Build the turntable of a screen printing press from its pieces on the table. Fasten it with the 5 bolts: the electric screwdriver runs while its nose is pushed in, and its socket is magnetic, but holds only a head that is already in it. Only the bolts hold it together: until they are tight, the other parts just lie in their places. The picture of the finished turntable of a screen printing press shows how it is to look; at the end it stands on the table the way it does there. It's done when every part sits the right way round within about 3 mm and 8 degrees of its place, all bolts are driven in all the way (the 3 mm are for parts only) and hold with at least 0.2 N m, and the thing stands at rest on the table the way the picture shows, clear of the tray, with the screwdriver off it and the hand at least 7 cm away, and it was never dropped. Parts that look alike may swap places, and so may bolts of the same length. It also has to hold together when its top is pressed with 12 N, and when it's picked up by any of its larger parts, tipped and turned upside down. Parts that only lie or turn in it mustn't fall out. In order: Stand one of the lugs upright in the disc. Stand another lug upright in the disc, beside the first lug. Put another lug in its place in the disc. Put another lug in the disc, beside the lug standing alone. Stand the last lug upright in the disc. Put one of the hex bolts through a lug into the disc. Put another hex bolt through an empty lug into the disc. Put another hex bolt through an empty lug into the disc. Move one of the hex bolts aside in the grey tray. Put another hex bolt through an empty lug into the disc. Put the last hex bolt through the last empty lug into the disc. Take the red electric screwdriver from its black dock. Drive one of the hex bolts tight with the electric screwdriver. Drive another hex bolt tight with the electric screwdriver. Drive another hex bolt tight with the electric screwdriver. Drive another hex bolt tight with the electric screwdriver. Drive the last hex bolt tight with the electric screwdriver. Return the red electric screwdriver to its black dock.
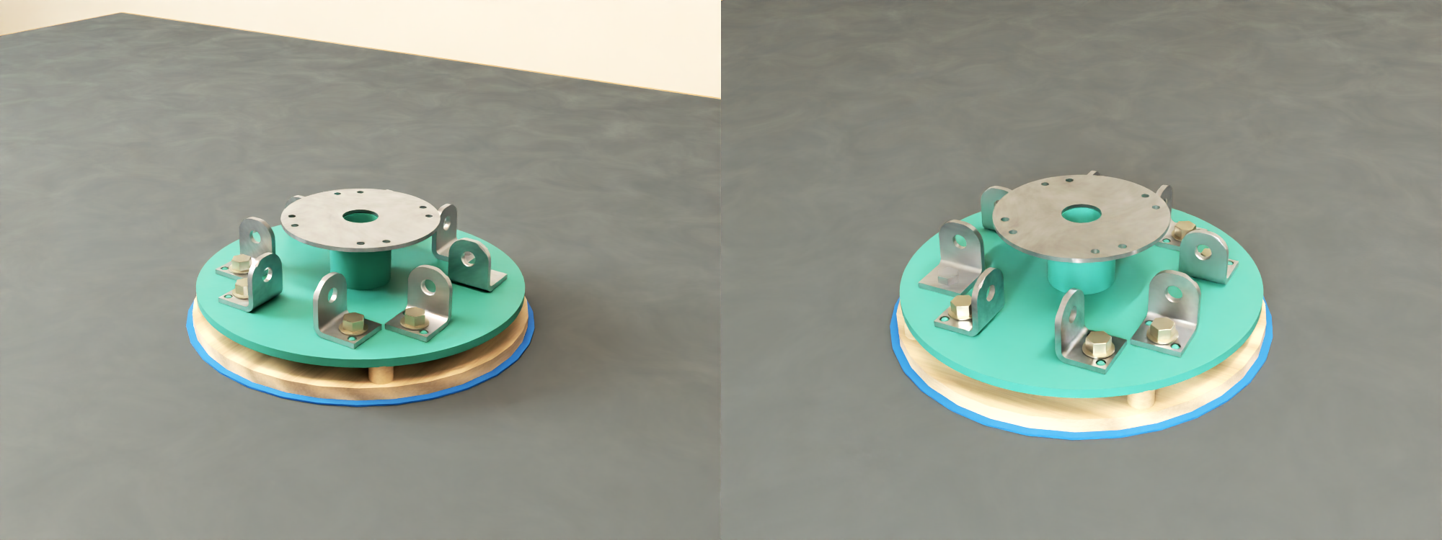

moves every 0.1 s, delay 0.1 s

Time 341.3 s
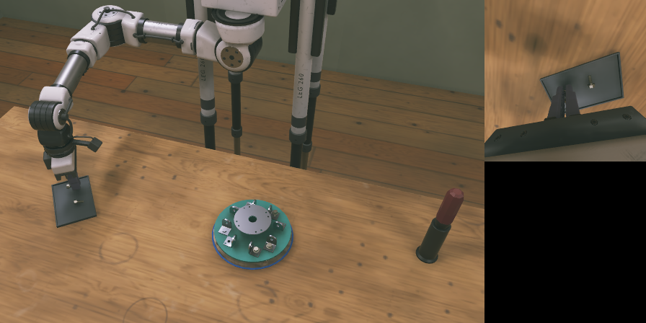C544 R388716447500600501526501403005e406649535

hold
R500501500
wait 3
R500500500500500500515
R500500500500500500514
hold
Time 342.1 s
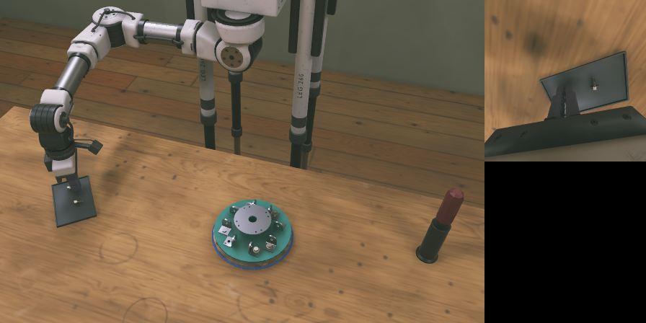C544 R387718447500600501526501403005e406650535

hold
hold
R500495500
R500488501e500497501
R500482501
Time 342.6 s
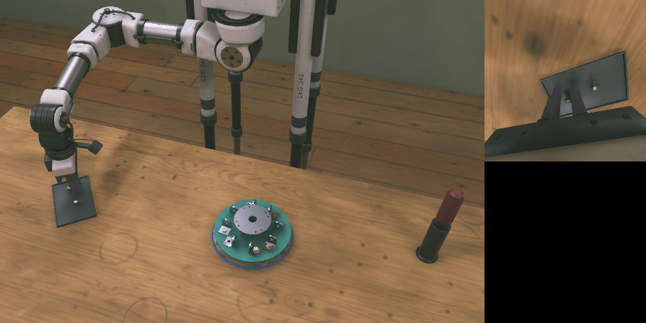C544 R387718447500600501526501403019e406649535

R499480500
R499478501
R500474501
R500477500
R500482500
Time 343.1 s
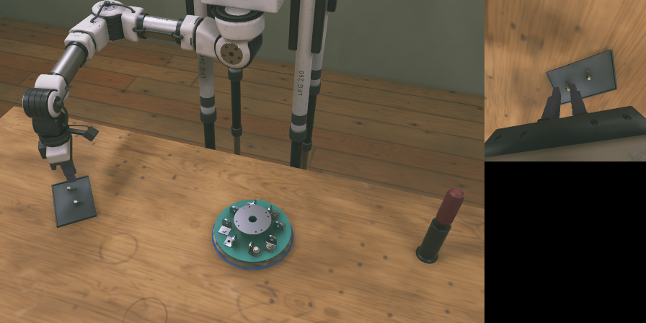C544 R387705448500600501526501403019e407643536

R500490500
hold
hold
hold
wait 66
R499495497500504500500
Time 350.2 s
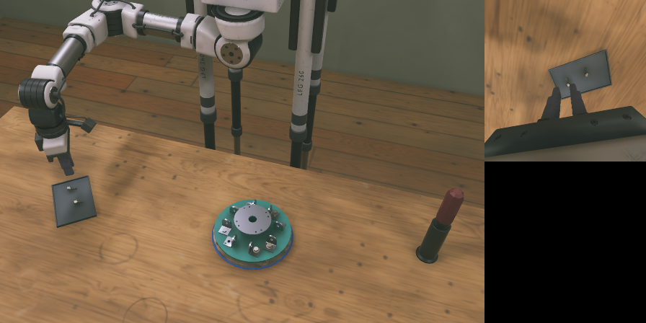C544 R387701448500600501526501403019e407642536

R498489494500508500500
R496481489500514500500
R494475486500518500500
R493472483500520500500
R493473484500520500500
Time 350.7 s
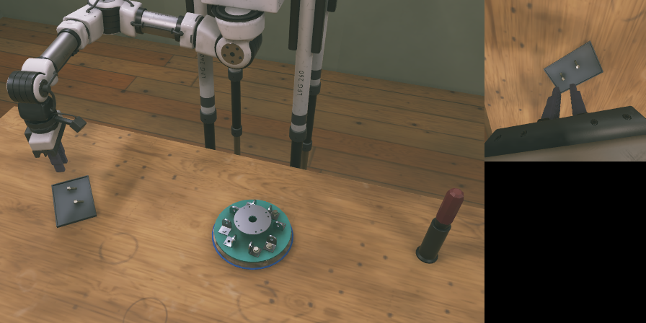C544 R385693443500600501504501400019e407638531

R495480487500516500500
R497487491500510500500
R498494496500505500500
R499497499
hold
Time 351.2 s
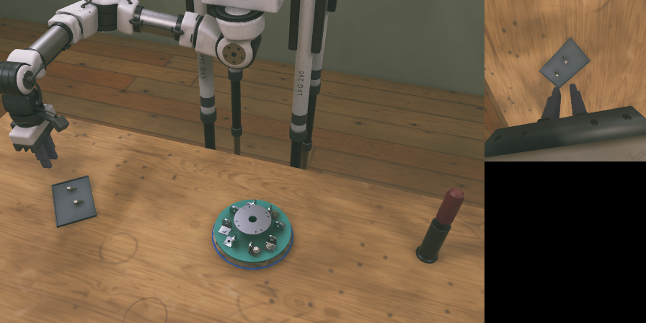C544 R383685438501600501483501402019e407633524

R500500500
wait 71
R500501500500500499500
R502506499499497495500
R504512498498494489500
R505519497498491482500
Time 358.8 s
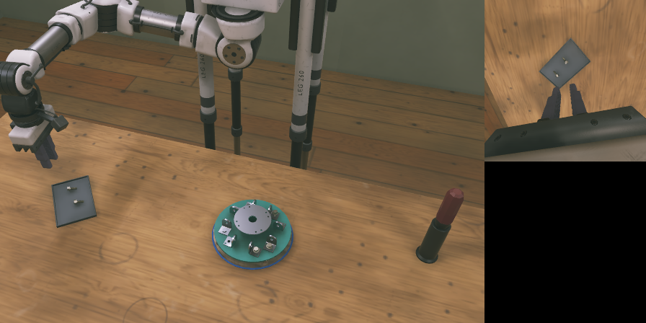C544 R384686438503600501485501401019e406634524

R506523496498489478500
R508526496499488476500
R508525496500488476500
R508525496501488476500e499519466
R508525497502488476500e501511460
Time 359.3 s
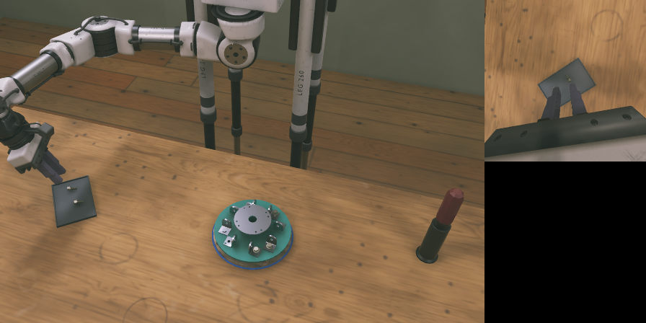C544 R387697436541591503504501400019e404648515

R507524497503488477500e504510453
R507524497504488478500e507514448
R506518497504491484500e509505454
R504510499503494489500e510491460
R501504501501497494500e508486471
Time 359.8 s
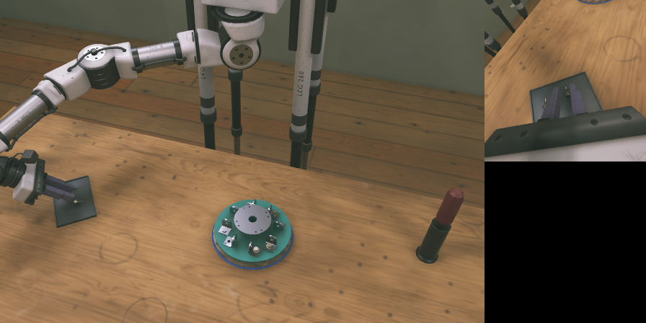C544 R391710434571567519525501403019e407654491

hold
R499502499
hold
hold
hold
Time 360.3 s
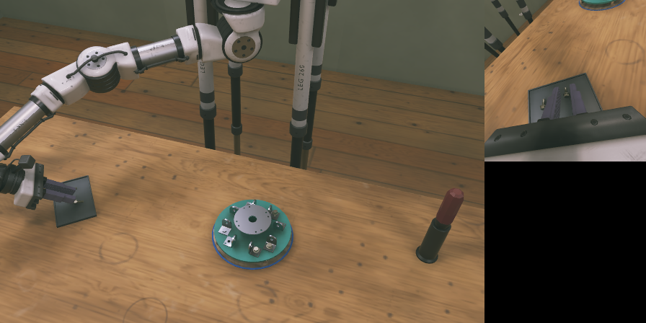C544 R391711434574563522528500404019e409651484

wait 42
R500501500
R500505501
R501508501500499500500
R501510501
R501509501
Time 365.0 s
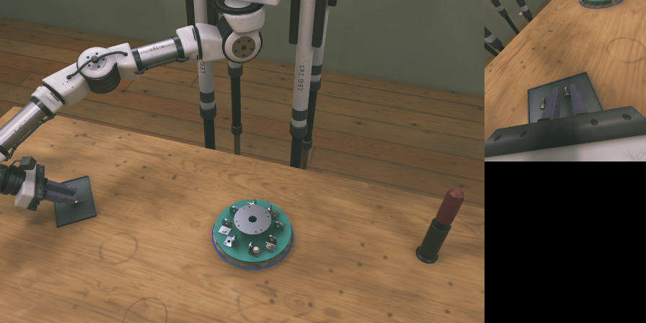C544 R391713434574563522528500404019e409653484

R502507501
R503505501
Re500497500
hold
hold
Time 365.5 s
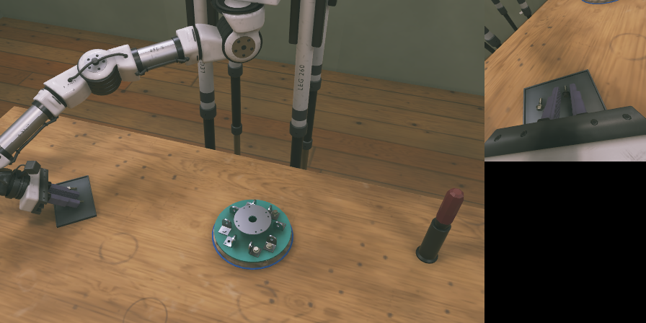C544 R392716435574563522528500404019e409653484

hold
R500500500500500500481
hold
hold
hold
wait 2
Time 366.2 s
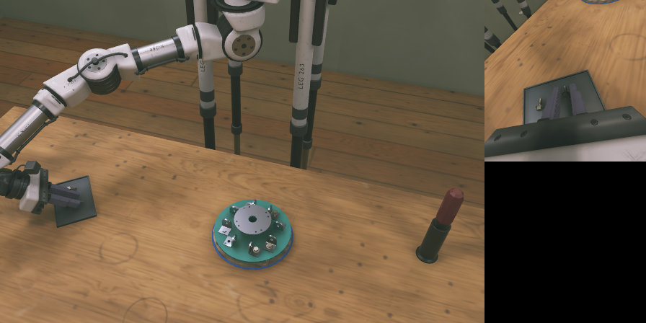C544 R392716435574563522528500404019e409653484

hold
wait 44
R500496500
R500487500
R500476500
R501467500
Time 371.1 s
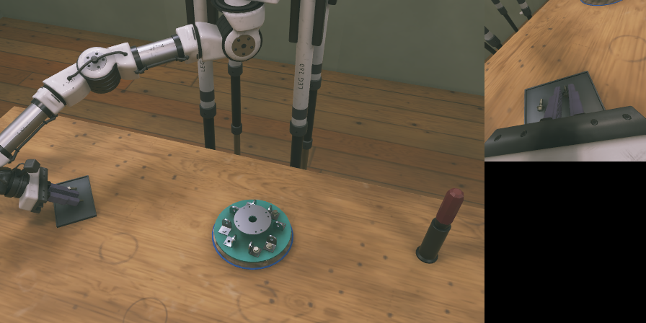C544 R392712435574563522529500404014e409649485

R505464499500499501500e497472510
R515470497499497503500
R528480495498494506500
R541491493497491510500e499465522
R550496491495489512500
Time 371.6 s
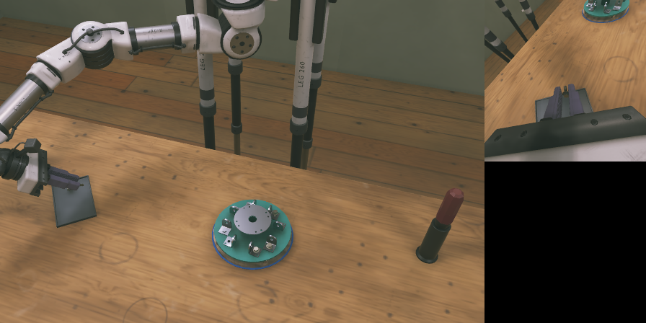C544 R399699434570567525533501406014e407637492

R555499490494488512500
R554500489493488511500e506471505
R553501489493488511500
R553500489493488511500e506481498
R553499489492488511500e503490498
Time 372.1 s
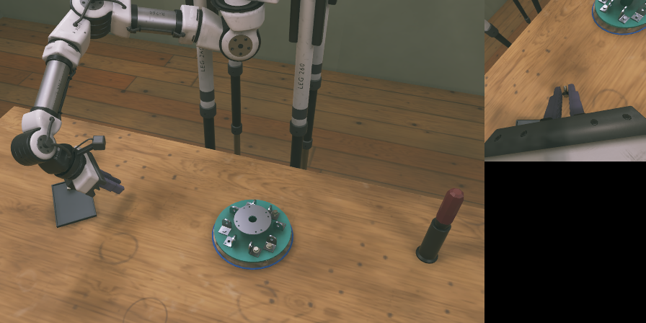C544 R426698429547583529552500415014e409621497

R552498490491488511500e502496496
R552499491491489510500e502500493
R552499492491489509500e502502488
R553499491490488509500e503505483
R554499490489488509500
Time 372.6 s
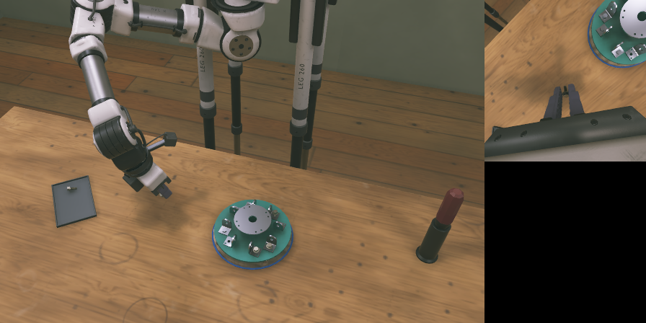C544 R454697424524594523569500428014e411618493

R555500491489488508500e510498471
R554499491489488508500e510503467
R554499490489488507500
R555499490489489506500
R555499491488489506500e521504459
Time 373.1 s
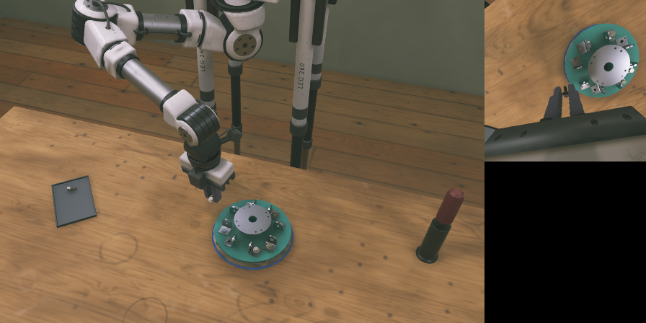C544 R483697420505600507584499445014e416618477

R554500491488488506500e523509458
R553501491488488505500
R549502492488489505500
R541504493489491503500
R530509495492493502500
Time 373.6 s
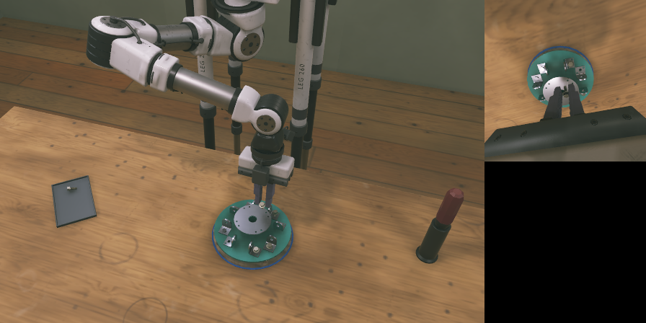C544 R511697415495599485593499464014e431618456

R516518497
R505524499
R500523499
R500516499
R500508500
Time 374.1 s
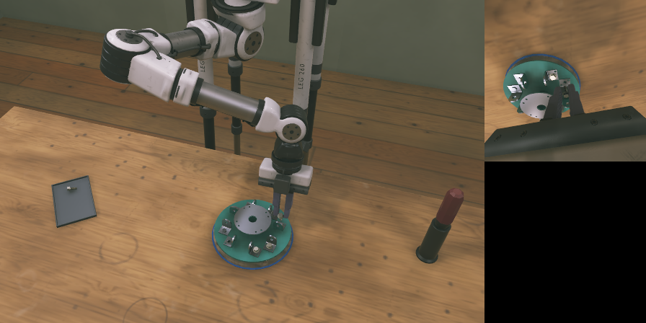C544 R519707414495597478595498470014e438622447

hold
hold
hold
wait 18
R500501499
R501504499
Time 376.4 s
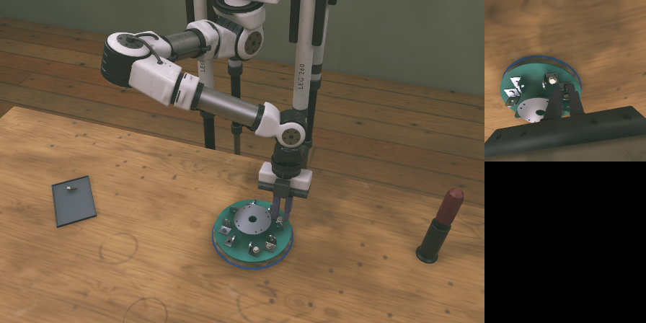C544 R519709414495597478595498470014e438622447

R501505499
R500504499
R500503499
R499503499
R499503498499500500500
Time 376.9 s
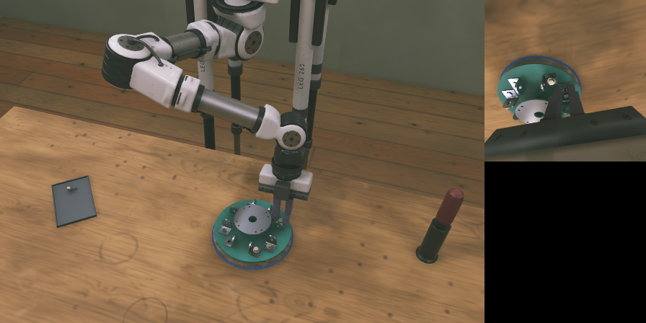C544 R519710413495597478595498470014e439623446

R499504498498500500500
R500503498496497501500
R500501499493493502500
R500501499492491502500
R500501499491490502500
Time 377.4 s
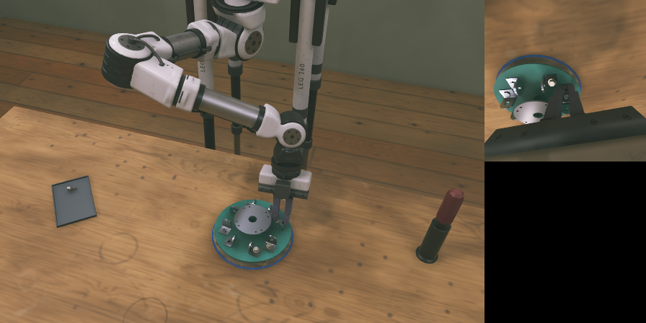C544 R519711413495596471597498476014e439623446

R499500500491489502500
R499501500491489501500
R499500500493492501500
hold
hold
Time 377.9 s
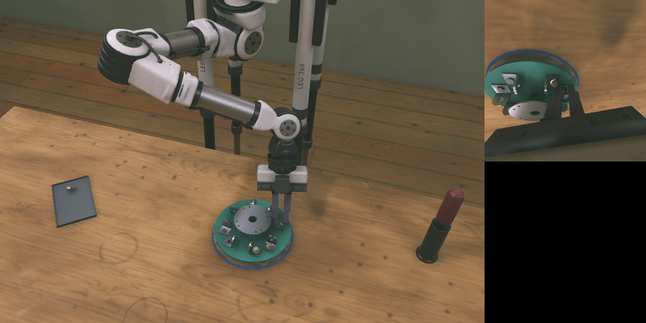C544 R519711414499590457600498493014e437621448

hold
hold
hold
hold
hold
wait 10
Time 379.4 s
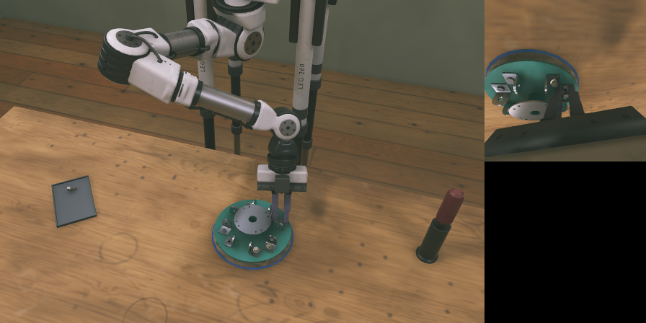C544 R519711414499590457600498493014e437621448

R500501500
R500502500
hold
R500502501
R500502501500500500514
R500501501500500500505
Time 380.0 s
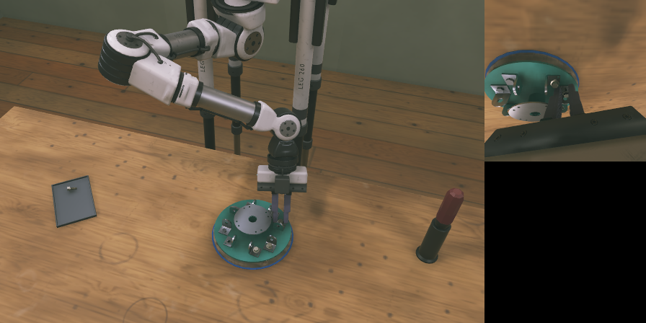C544 R519712414498590457600498493014e437622448

R500500500
hold
hold
hold
hold
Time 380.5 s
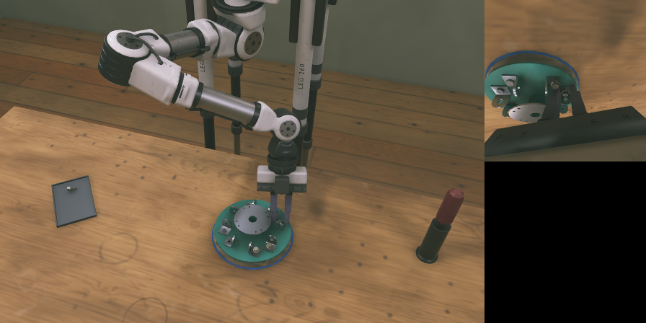C544 R519712414498590457600498493019e437622448

hold
hold
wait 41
R500498500
R499489500
R498478500e494491509
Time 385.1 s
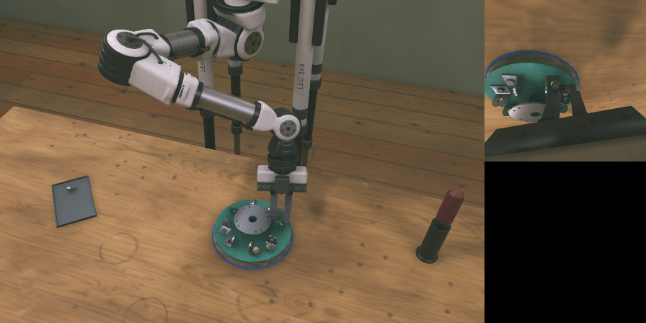C544 R519711414498590457600498493019e437622448

R496470500501501500500e487499513
R489470502504503499500e482500517
R473481507508507499500
R457492512512511498500
R449499514515513497500
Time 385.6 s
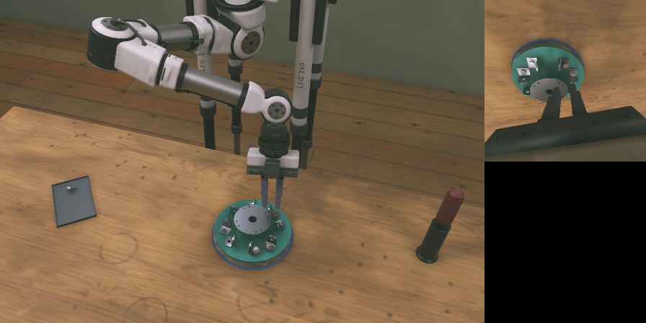C544 R510699416496593465599498485019e430618456

R446500513515513497500e470504545
R446500512515513496500
R446500512515514495500
R446500513515514495500
R446501513514513495500
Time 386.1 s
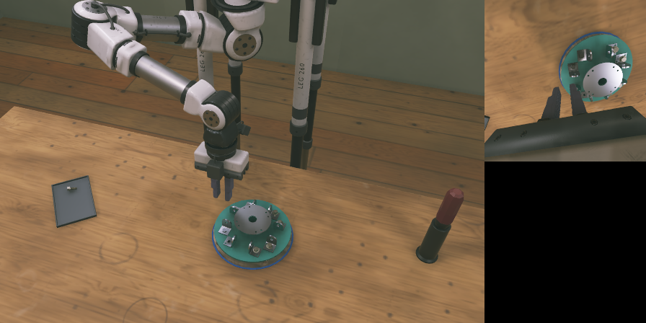C544 R482699422499600492592498461019e414620480

R445501513514513494500
R445501512514514493500
R446500513513514492500
R447500513512513491500
R447500513512513491500
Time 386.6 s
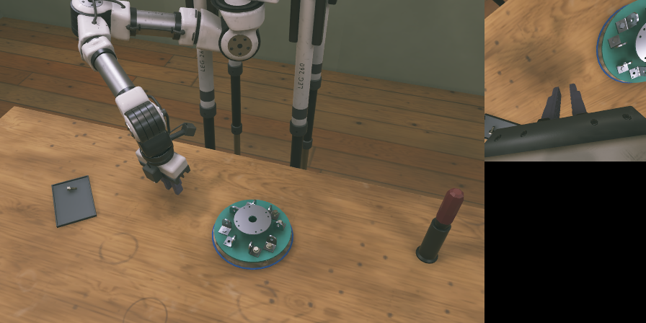C544 R453699429513598515580499439019e408625499

R447501513512514490500e497508516
R446501513511514490500e498505512
R444500513511513490500
R445501513510513489500
R446502512509514488500
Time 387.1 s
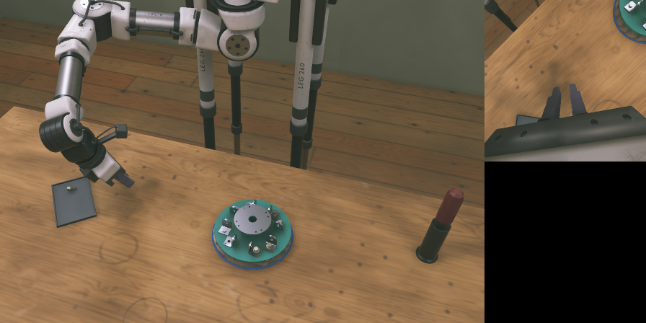C544 R424699436537588529562500422019e405630508

R446501513509514488500
R446501514508513487500e500514486
R446501514507513487500e501512478
R450501512507512488500e503510470
R466501508505508492500e503505472
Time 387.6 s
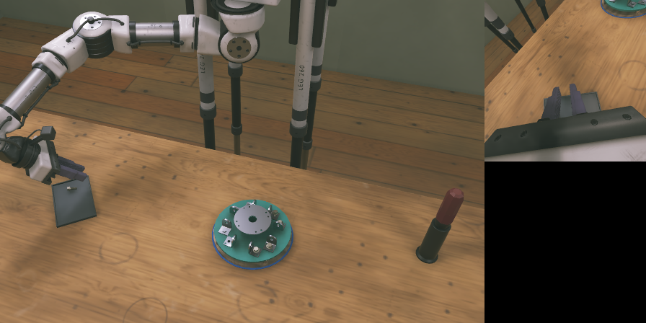C544 R395699442564572528540499408019e405639503

R482503504502504496500e504500479
R490505502501502497500e505497482
R491503502502502497500e506493478
R491503503502503497500e509489471
R490505502501503498500e510493469
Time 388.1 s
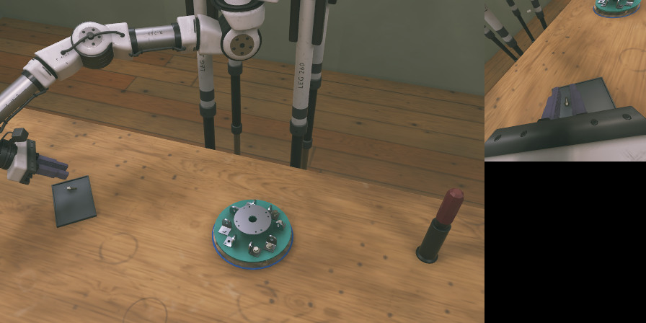C544 R386700445573564525533500406019e407639491

R492511500
R496520500
R500527501
R500520499e500518500
R500511500
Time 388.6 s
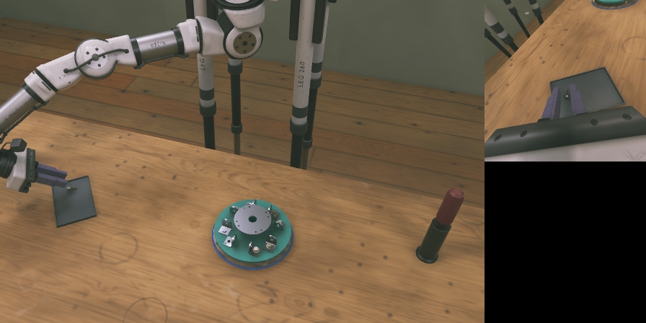C544 R384709445574563524531500405019e410643481

hold
hold
hold
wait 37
R500501500
R500505500
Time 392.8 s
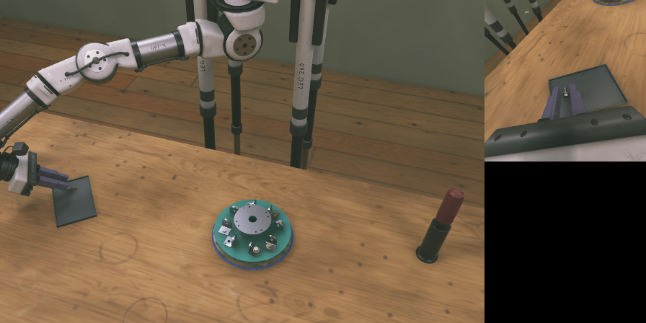C544 R384711445574563524531500405019e410646482

R500509501500501501500
R501510501e498507506
R501509502
R502507502
R502503501
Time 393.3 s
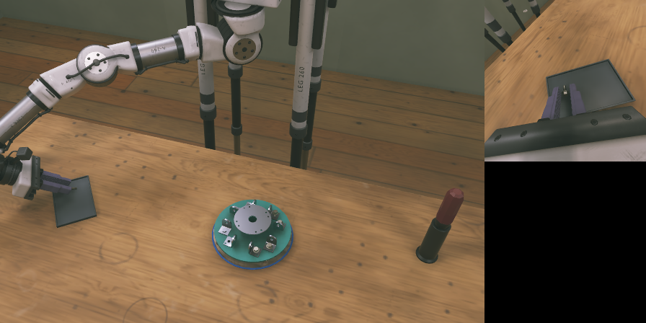C544 R384715446574563523530501405019e409648483

R502503500
hold
hold
R500500500500500500481
hold
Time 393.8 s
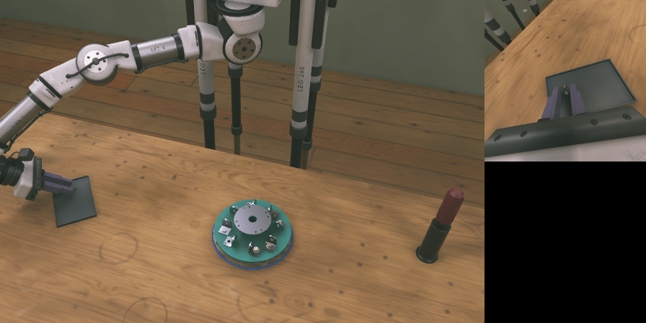C544 R385716446574564523530501405019e409648484

hold
hold
hold
hold
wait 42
R501494500
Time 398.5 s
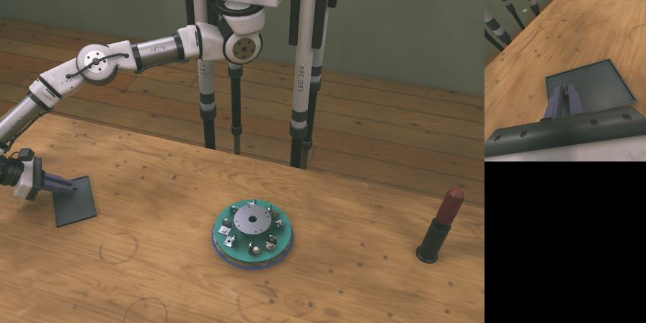C544 R385716446574564523530501405014e409648484

R502485500500501501500e496487512
R507479497498504505500
R514479494496507511500e493458543
R521482490496510515500e497455551
R526486487496513519500e501458553
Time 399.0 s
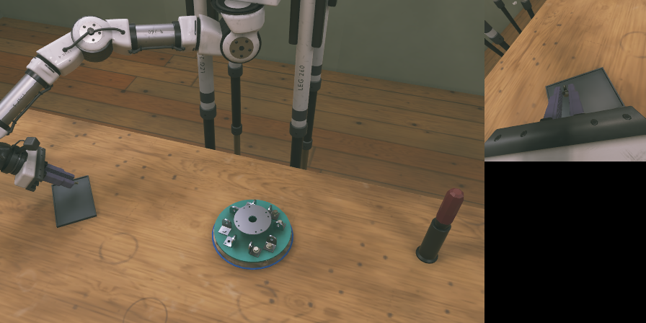C544 R389708444567572517523500403014e407636494

R530490486495514522500e505461550
R532495485496516522500e508468543
R532496484498519521500e509474534
R533497485500523519500e508481527
R534498486501527517500e507486519
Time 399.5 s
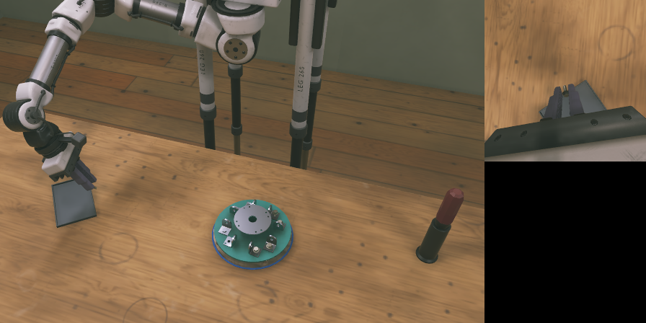C544 R405704437537593497494499400014e409618517

R533498485502530514500e505489509
R532499485503533512500e503492499
R532498486504534510500e501495491
R532497486505535508500e499500485
R530497486505536506500e496507480
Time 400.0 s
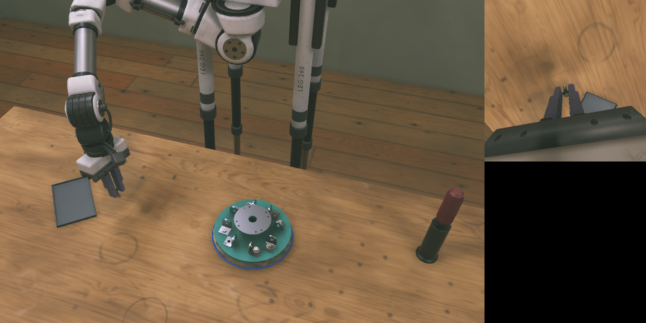C544 R422703429509599490442497419014e411612520

R529498487505536505500e494513476
R529498488505537504500e493519473
R529498488506537503500e492525470
R528498488506537502500e497517467
R527498488505537502500
